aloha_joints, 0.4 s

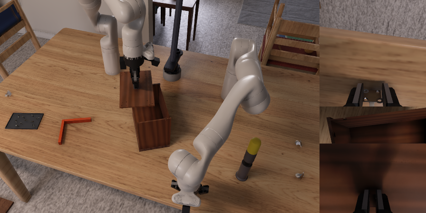R joints 4 31 -57 92 26 72 48, 383 -45 250, -1 0 -100, 91 40 -1, 7. L joints -7 77 -53 40 47 95 149, 652 267 31, -30 4 -95, 11 -99 -8, 24. Camera 1150 309 967, -67 -22 -71, -32 95 1
[-0.116, 1.344, -0.917, 0.691, 0.827, 1.660, 2.600, 0.28, 0.074, 0.532, -0.999, 1.605, 0.460, 1.263, 0.834, 0.08]

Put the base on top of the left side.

[-0.116, 1.344, -0.917, 0.691, 0.827, 1.660, 2.600, 0.17, 0.236, 0.673, -0.967, 1.452, 0.552, 1.304, 0.847, 0.00]
